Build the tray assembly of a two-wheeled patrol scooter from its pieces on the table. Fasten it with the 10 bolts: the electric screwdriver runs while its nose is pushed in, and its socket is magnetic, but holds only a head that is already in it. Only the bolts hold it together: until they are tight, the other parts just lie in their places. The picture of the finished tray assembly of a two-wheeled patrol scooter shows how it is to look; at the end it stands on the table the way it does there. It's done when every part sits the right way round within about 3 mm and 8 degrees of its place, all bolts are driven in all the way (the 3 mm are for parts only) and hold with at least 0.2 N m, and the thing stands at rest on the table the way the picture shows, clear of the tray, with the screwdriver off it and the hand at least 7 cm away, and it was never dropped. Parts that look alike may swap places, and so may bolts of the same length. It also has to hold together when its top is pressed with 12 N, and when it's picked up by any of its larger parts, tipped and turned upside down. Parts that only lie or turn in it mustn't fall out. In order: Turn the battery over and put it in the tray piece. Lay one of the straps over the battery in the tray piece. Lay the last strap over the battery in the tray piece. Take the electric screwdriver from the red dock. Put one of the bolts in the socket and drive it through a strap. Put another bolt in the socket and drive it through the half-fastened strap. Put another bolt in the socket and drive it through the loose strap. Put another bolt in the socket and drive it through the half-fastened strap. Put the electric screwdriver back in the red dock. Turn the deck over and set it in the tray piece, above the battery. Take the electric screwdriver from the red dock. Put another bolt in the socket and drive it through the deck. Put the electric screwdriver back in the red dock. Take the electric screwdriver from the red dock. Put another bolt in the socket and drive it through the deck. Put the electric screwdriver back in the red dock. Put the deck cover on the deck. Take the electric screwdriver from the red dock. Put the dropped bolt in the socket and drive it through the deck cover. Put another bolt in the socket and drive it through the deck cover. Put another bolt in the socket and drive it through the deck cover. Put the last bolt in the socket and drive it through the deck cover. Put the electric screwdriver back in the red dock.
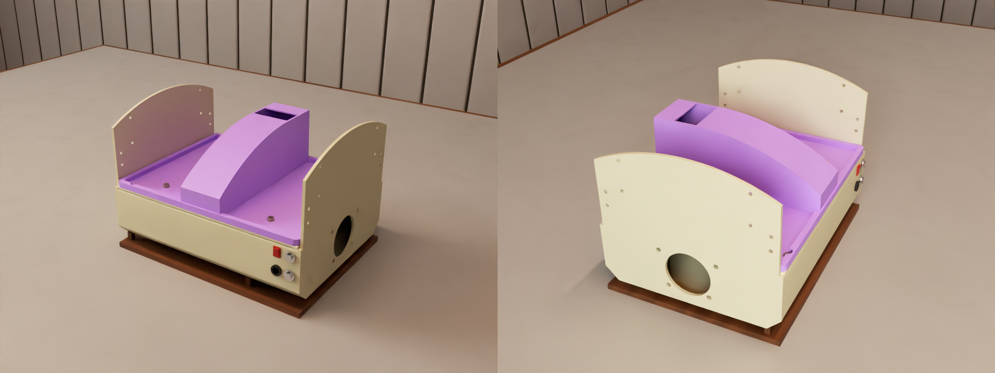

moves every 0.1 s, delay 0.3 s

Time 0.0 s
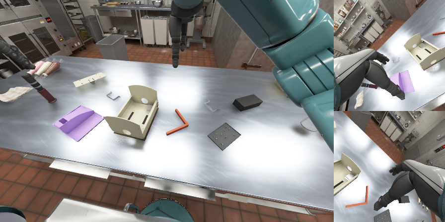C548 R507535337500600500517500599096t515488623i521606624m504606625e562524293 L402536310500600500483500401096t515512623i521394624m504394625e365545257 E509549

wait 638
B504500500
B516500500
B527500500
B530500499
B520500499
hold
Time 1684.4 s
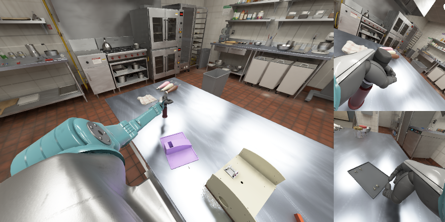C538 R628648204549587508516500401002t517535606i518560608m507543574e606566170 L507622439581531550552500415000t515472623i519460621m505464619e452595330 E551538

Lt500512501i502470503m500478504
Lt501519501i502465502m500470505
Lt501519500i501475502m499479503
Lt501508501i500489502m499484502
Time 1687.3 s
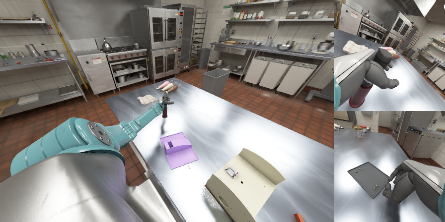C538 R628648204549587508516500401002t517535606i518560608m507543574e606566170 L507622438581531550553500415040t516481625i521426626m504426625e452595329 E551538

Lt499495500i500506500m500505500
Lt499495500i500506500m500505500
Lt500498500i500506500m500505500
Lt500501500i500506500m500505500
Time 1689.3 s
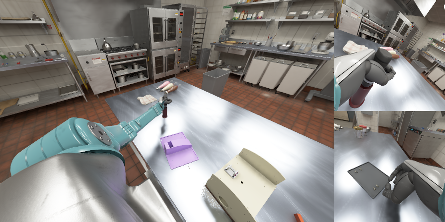C538 R628648204549587508516500401002t517535606i518560608m507543574e606566170 L507622438581531550553500415000t513459621i521455623m507452622e452595329 E551538

hold
Lt508472485
hold
Li496527482
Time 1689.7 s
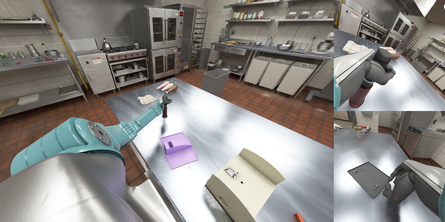C538 R628648204549587508516500401002t517535606i518560608m507543574e606566170 L507622438581531550553500415000t513457620i521455623m504453622e452595329 E551538

L499495500
L499488500
L499479500502500499500
L499474499504500498500
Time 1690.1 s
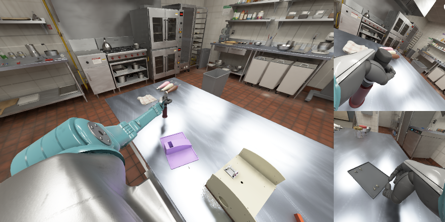C538 R628648204549587508516500401002t517535606i518560608m507543574e606566170 L507622438581531550553500415000t513458621i521455624m506453623e452595329 E551538

L498469499504500498500
L498466500504500499500
L499461500e482487507
L501457499501500500500i496528482e479480511
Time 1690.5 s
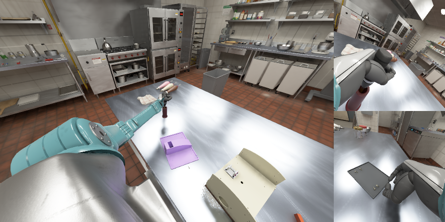C538 R628648204549587508516500401002t517535606i518560608m507543574e606566170 L507615438581528551553501415000t513458621i521455624m506453623e448595329 E551538

L502455500t508472486
L502455501
L501455501
L499458500t508471485e487474512
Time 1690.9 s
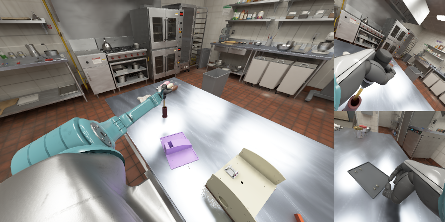C538 R628648204549587508516500401002t517535606i518560608m507543574e606566169 L507596438581525552553504415000t513458621i521455624m506453623e441590332 E551538

L499466500
L499477500
L499488500i495529481
hold
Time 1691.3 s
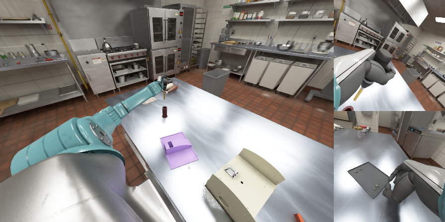C538 R628648204549587508516500401002t517535606i518560608m507543574e606566170 L507578438581525552553504415000t514458621i521455624m506453623e436580337 E551538

hold
hold
hold
hold
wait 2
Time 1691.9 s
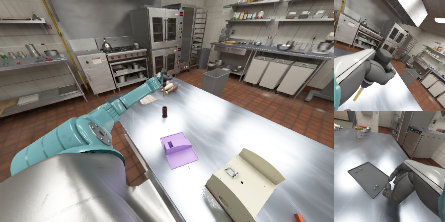C538 R628648204549587508516500401002t517535606i518560608m507543574e606566170 L507574439582525552553504415000t514458621i521455624m506453623e435576338 E551538

Lt508472485
hold
hold
Li495529480
hold
hold
Li495528481
Lt509472485
hold
hold
hold
hold
hold
Li495529480
hold
hold
hold
hold
hold
Lt510472486
hold
hold
hold
hold
hold
hold
hold
hold
hold
hold
hold
Li495530479
hold
hold
hold
hold
hold
hold
hold
Lt511472485
hold
hold
hold
hold
Lt511472486
hold
hold
hold
hold
hold
hold
hold
hold
Li495531478
hold
hold
hold
hold
hold
hold
hold
hold
hold
hold
hold
Lt512472486
hold
hold
hold
hold
hold
hold
hold
hold
hold
hold
Li495531477
hold
hold
hold
hold
hold
hold
hold
hold
hold
hold
Lt513472485
hold
hold
Li495531477
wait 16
Lt514472486
hold
hold
hold
R505499499
R517497497500499500500 Lt514471485
R530495495500498500500
R541493492500497500500
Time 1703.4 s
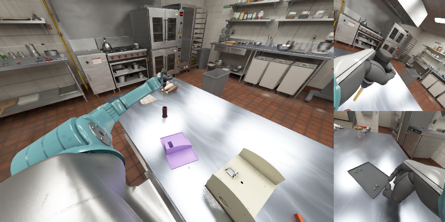C538 R628648204549587508516500401002t517535606i518560608m507543574e606566170 L507574439582525552553504415000t514459621i521456623m506454623e435576338 E551538

R546493490500496500500
R544494491500496500500e504482499 Li495532476
R534498493500497500500e506481509
R518508497
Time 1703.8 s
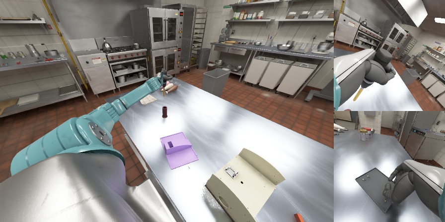C538 R642646201549587509519500402002t517535606i518560608m507543574e607563167 L507574439582525552553504415000t514459621i521456623m506454623e435576338 E551538

R506513499
hold
R500502500
hold
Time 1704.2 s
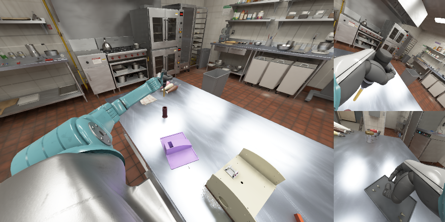C538 R654648199548587511523500403002t517535606i518560608m507543574e608558169 L507574439582525552553504415000t514459621i521456623m506454623e435576338 E551538

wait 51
Lt515471485
hold
hold
hold
hold
hold
hold
hold
hold
hold
hold
hold
hold
hold
hold
hold
hold
hold
hold
hold
hold
hold
hold
hold
hold
hold
hold
hold
hold
hold
R502501500500503500500
R504502501500506500500
R507504502500508500500
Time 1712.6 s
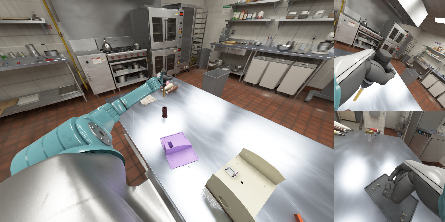C538 R654649199548587511523500403002t517535606i518560608m507543574e608560170 L507574439582525552553504415000t514459621i521456623m506454623e435576338 E551538

R508505503500509500500
R508504504500509499500
R508504504500509499500
R508506502500508500500e500505517 Li495532476
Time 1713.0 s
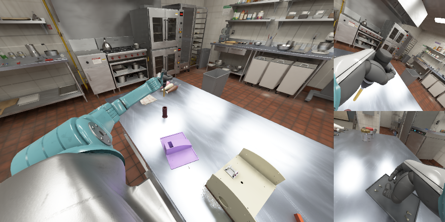C538 R656650199549587506514500401002t517535606i518560608m507543574e608561173 L507574439582525552553504415000t514459621i521456623m506454623e435576338 E551538

R507507502501506500500
R505509502501504500500 Lt515471484
R501512500
R500509500
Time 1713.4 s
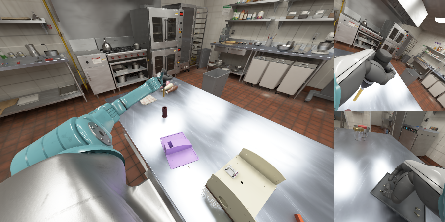C538 R659652200550586500501500400002t517535606i518560608m507543574e608564180 L507574438582525552553504415000t514459621i521456623m506454623e435576338 E551538

R500504499 Lt515471485
hold
hold
hold
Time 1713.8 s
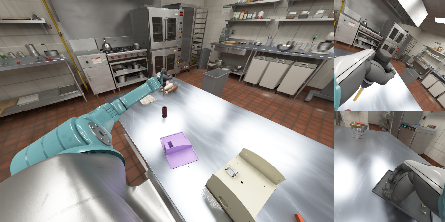C538 R660656201550587500499500400002t517535606i518560608m507543574e607567184 L507574438582525552553504415000t514459621i521456623m506454623e434576338 E551538

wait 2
R500501500
R499502500
R499503500
R499503500
R500503500
R500500500
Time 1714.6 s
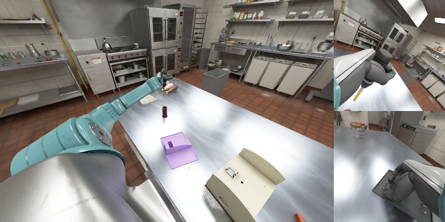C538 R660656201550587500499500400002t517535606i518560608m507543574e607567184 L507574439582525552553504415000t514459621i521456623m506454623e434576338 E551538

hold
hold
hold
hold
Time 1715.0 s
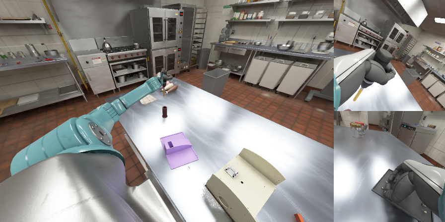C538 R660657201550587500499500400002t517535606i518560608m507543574e607567184 L507574439582525552553504415000t514459621i521456623m506454623e435576338 E551538

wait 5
R500501500
hold
R500502500
hold
hold
hold
Rt500499501
hold
hold
hold
R500502500t500502499i500498499m500500499
Rt500503499i500497499m500500497
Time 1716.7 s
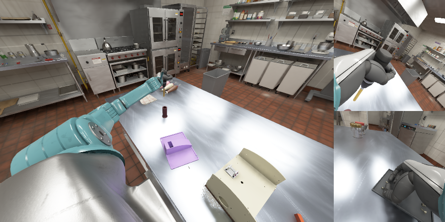C538 R660657201550587500499500400002t518535606i518560608m507543574e607568184 L507574439582525552553504415000t514459621i521456623m506454623e435576338 E551538

R500503500
Rm500500497
Rt500502500i500499500m500500497
R500503500i500499500m500500497
Ri500499500m500500497
Ri500499500m500500497
Rt500501500i500499500m500500497
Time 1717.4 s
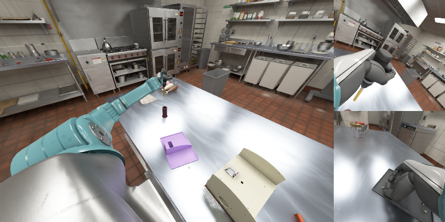C538 R660657201550586500499500400000t518538605i519557606m507543570e607568184 L507574439582525552553504415000t514459621i521456623m506454623e435576338 E551538

Rm500501498
Ri500499500m500501498
R500502499
Rt499501500
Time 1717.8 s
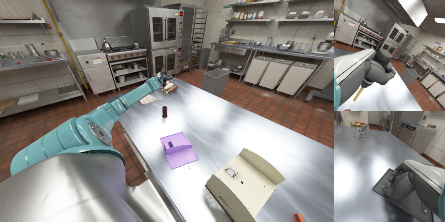C538 R660657201550586500499500400000t518539605i519555606m507543566e607568184 L507574439582525552553504415000t514459621i521456623m506454623e435576338 E551538

hold
Ri500499501
hold
hold
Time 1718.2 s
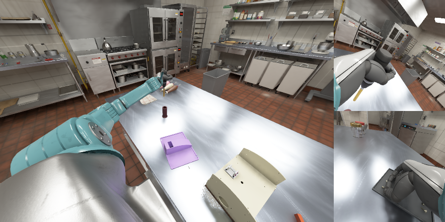C538 R660657201550587500499500400000t519540604i519554606m507544564e607568184 L507574438582525552553504415000t514459621i521456623m506454623e435576338 E551538

R500502499t500501500
Ri500499500
Rt500502500
R500502499499500500500
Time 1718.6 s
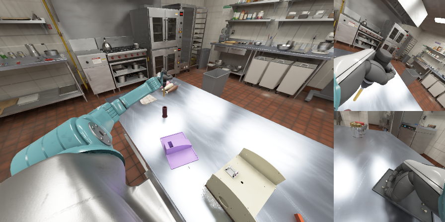C538 R660657201550587500499500400000t518540604i519554606m507544564e607568184 L507574439582525552553504415000t514459621i521456623m506454623e435576338 E551538

R500501499e500498504
hold
R500500499
hold
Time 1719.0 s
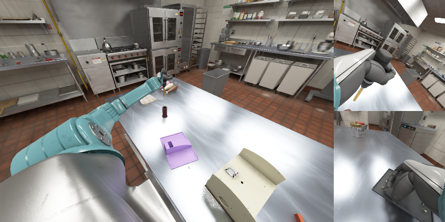C538 R660657201550586499499500400000t518540605i519554606m507544564e607568184 L507574439582525552553504415000t514459621i521456623m506454623e435576338 E551538

R500498499
R500495499
R501492499i500498499
R500492500
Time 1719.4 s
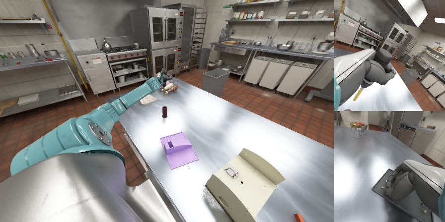C538 R660657201550587499499499400000t518541605i519554607m507544564e607567185 L507574439582525552553504415000t514459621i521456623m506454623e435576338 E551538

R500493500
hold
hold
hold
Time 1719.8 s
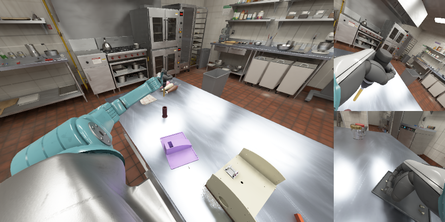C538 R660654200550587499499499400000t518541605i519554607m507544564e608565184 L507574439582525552553504415000t514459621i521456623m506454623e434576338 E551538

hold
R500500500
hold
hold
hold
Li495532476
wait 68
R500496500 L502499496500501501500
R500486500 L508498487500503501500
R498475502501498499500 L515496477499506500500
R494465507502494496500 L522495466499508500500
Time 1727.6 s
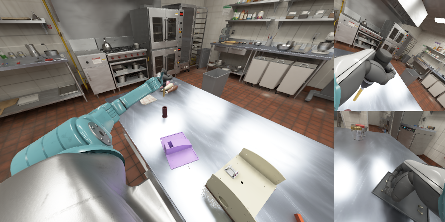C538 R660653201550587499499500400000t518541605i519554607m507544564e608565183 L507574439582525552553504415000t514459621i521456623m506454623e434576338 E551538

R490461512503490491500 L527495459499510501500e489500495
R487462518506485487500 L529494456500511500500e490498496
R484464523507481484500 L529493456500511500500
R483463525508479482500 L529492456499511501500e495497499
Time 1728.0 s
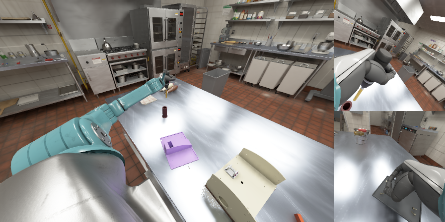C538 R659643202552585502503501400000t518541605i519554607m507544564e609558178 L513573429585525546546504411000t514459621i521456623m506454623e432577337 E551538

R482463527508478482500 L530493456499511501500e498497501
R481464529508478482500 L530493457499511501500
R481465529508479482500 L529492458499511500500e504499503
R481465529508479482500 L529492459500511500500
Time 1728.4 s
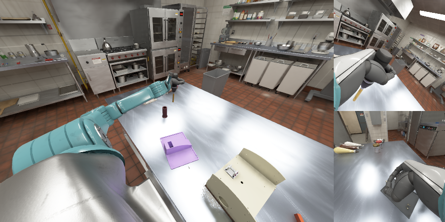C538 R653626212566570525529507405000t518541605i519554607m507544564e610550169 L525570410591525532532503405000t514459621i521456623m506454623e429577335 E551538

R481468529509479483500 L528493460500511501500e508501504
R483472530510479484500e499502495 L527492459500511501500
R483479533512478485500e498510495 L527493458499511500500
R480486536514478487500e498517498 L529492458499511500500
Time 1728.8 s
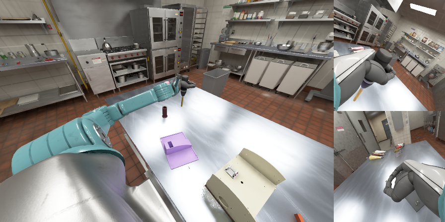C538 R645610226569548554559505420000t518541605i519554607m507544564e609547165 L538567391595525517517503402000t514459621i521456623m506454623e431578336 E551538

R477493538515478489500 L530492459500511501500
R475499540516478490500e499523512 L530494459500511501500e522505504
R476504542517478491500 L529494459500511500500
R479507540516479492500e497528517 L530492459499511500500
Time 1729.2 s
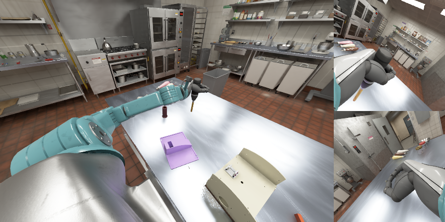C538 R637599241556522580582502442000t518541605i519554607m507544564e609550164 L550564372597525502501502400000t514459621i521456623m506454623e437580337 E551538

R485510533514481493500 L530492458499511501500
R493515518511485495500 L530492458500511501500i495532476e531504501
R499516506508490498500e495517503 L529492457500511500500
R500510500 L528493457500511500500
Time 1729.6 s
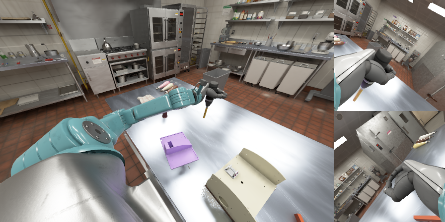C538 R626599259529495595596500471000t518541605i519554607m507544564e608560171 L563561354596525487486502401000t514459621i521456623m506454623e449583338 E551538

R500504499501499500500 L529495457500511501500e533503496
L529495457500511501500
L528495457499511500500e534501494
L531495457499511500500
